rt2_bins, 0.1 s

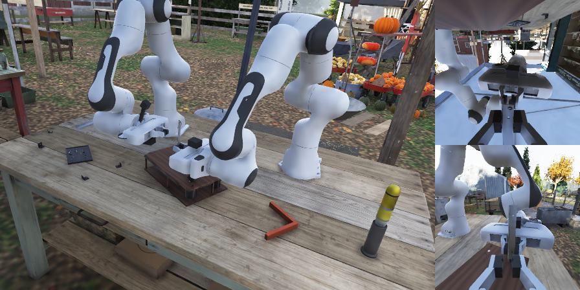R 478 -64 221, -9 99 6, 100 9 0, 11. L 482 6 185, -10 -99 4, 99 -10 0, 13. Camera 1264 510 648, -82 -38 -43, -45 89 8

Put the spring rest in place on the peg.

0 128 128 128 128 128 128 220 128 125 128 128 128 128 245
